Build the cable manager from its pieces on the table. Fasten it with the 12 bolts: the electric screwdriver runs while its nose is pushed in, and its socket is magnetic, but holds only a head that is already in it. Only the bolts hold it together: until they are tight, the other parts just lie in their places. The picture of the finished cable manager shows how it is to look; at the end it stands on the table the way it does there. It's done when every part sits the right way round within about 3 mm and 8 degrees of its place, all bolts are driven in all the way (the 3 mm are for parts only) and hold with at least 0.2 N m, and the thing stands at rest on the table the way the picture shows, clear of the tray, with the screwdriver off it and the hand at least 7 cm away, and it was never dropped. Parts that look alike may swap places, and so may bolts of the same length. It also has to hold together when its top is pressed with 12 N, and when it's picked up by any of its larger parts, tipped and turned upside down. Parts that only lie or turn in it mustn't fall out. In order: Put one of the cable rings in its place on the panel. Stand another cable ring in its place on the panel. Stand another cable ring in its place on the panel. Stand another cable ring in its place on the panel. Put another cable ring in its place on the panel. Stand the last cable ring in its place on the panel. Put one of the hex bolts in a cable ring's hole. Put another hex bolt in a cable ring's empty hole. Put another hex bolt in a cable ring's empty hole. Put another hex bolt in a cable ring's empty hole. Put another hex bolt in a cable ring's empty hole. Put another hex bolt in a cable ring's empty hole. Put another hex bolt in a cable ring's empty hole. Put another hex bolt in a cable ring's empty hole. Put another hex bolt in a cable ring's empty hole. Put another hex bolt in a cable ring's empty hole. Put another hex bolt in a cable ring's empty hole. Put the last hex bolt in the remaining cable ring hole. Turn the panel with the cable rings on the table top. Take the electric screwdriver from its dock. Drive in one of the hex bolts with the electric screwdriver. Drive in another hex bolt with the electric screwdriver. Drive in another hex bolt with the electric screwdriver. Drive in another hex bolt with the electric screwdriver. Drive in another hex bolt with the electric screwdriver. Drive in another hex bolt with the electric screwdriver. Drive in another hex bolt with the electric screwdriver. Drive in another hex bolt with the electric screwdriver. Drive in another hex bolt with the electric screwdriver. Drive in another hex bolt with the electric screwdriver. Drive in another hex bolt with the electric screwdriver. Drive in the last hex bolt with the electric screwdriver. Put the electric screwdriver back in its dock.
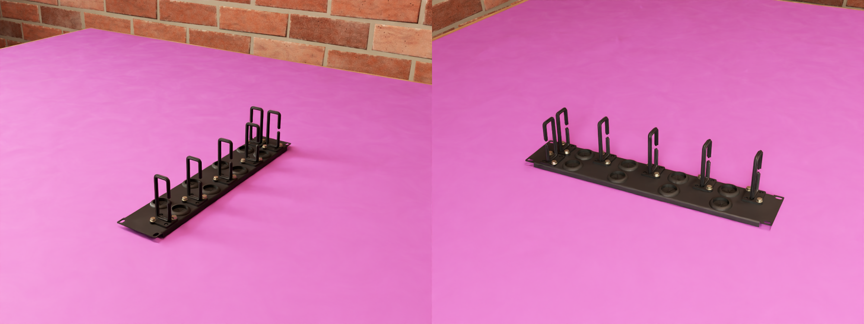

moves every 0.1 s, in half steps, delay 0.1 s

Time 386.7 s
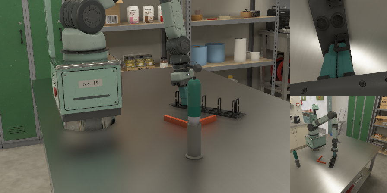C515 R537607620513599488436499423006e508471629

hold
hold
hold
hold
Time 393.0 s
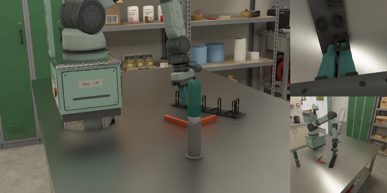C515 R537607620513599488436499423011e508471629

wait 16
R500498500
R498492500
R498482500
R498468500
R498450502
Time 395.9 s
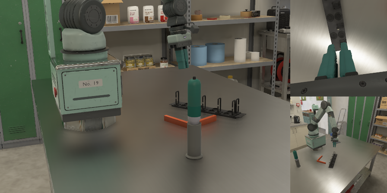C515 R534566622513599489436499423011e484440614

R489410510500502500500
R485428510501508496500
R474452518503518491500
R471472521503522491500
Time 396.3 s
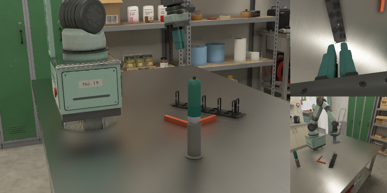C515 R530550625515598489431503428011e472432607

R482488513e485492492
R494498503500504498500e508496485
Re517498479
Re519498477
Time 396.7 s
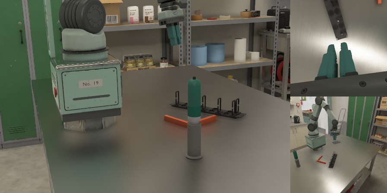C515 R528549627517598488427504432011e470431605

Re519498477
Re519500477
Re519500479
Re519500479
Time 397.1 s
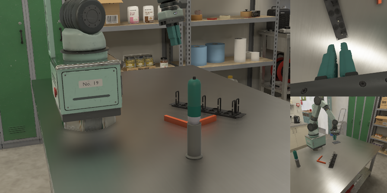C515 R528549627517598488427505432011e475431599

Re519502479
R498502502500502500504e517502479
R476512518505518493500
R447526538509536482500
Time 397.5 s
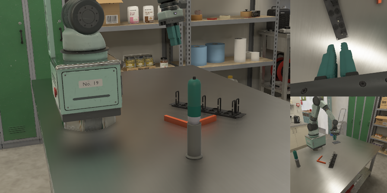C515 R526550628518598489423507436015e477431596

R434536546513546478497
R436542542515550478500
R437544540517550477500
R437540538517548477500
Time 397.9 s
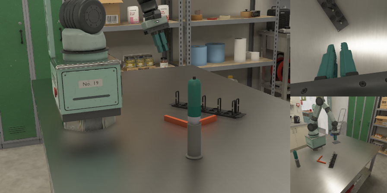C515 R512558637531595490409526467012e470433609

R435540538519550477500
R437540538521548477500e443526575
R433542540523548476500
R428546545527552476500
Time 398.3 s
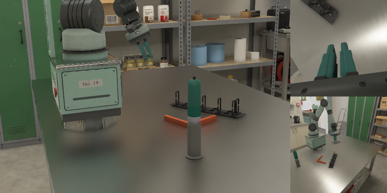C515 R500566645542590490409542500012e461436622

R424548548531552475500
R423548550533552475500
R425546550535550475500
R424544548537550474500
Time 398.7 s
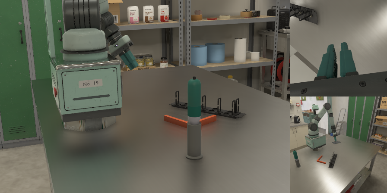C515 R482577656556582491430553547012e437451642

R422542546539550474500
R422542546541548476500
R420544548543544475500
R420544548545542475500
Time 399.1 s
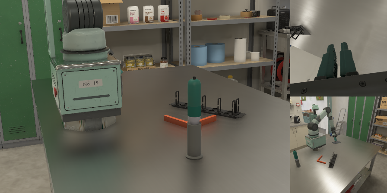C515 R465587666568572492463544582012e416466648

R420544546545542475500
R421544542545538477500e428582507
R425544538545534477500e455578513
R432542531539528480500e481572519
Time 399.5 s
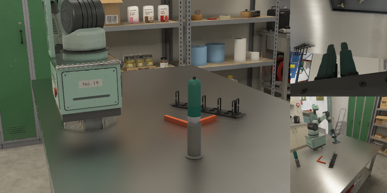C515 R448596675579561493495517598012e401484650

R451536524530522485500e490560516
R468528515521514491500e491544509
R481518507512506496500
R492510503506502497500e501512504
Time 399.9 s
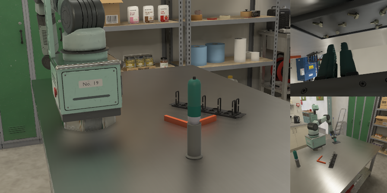C515 R440602679582556493508501600012e399494653

hold
hold
R500500500
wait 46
R500502500
R500508500500502500500
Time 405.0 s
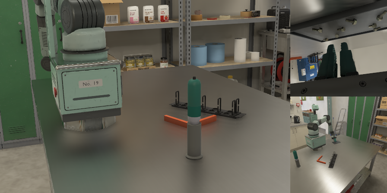C515 R440603679583556493508500600012e399494653

R498514500
R498514500500502500500
R498512502
R500510502
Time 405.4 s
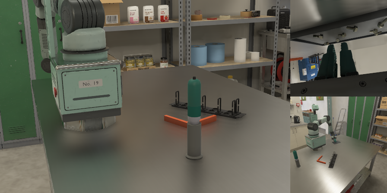C515 R440605679583556492509500600012e399497654

R502508502
hold
hold
R498500500500500502488
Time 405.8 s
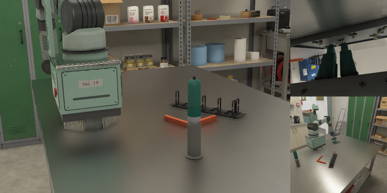C515 R440607679583556492509500600012e400498654

hold
R500500500500500500500
hold
hold
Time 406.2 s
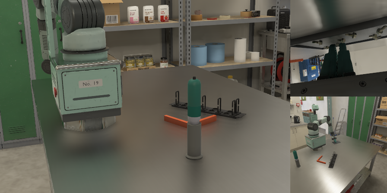C515 R440607679582556492509500600006e400498654

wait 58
R502496498
R501492496
R511488490503502504500
R526482484505502509500e503460491
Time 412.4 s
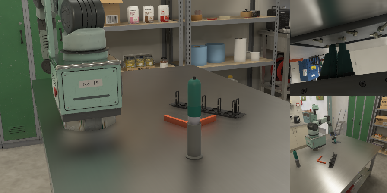C515 R440606679582556492509500600006e400497654

R544476473508504515500e504442483
R560472458511506519500
R574472452513508522500e517428481
R579472450516510526500e515434478
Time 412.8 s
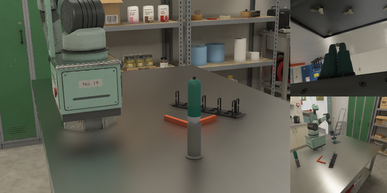C515 R449601673576564494512495599006e401486651

R583474449516510528500e513444480
R589476446515512530500e512460486
R590476450515512530500
R586472455515512530500
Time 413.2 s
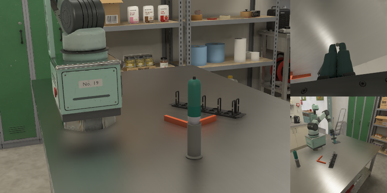C515 R470595661559581497523486596006e405473647

R586474457513514530500e582462518
R590476454512514528500e625454522
R592476450512512526500
R591476444512512528500
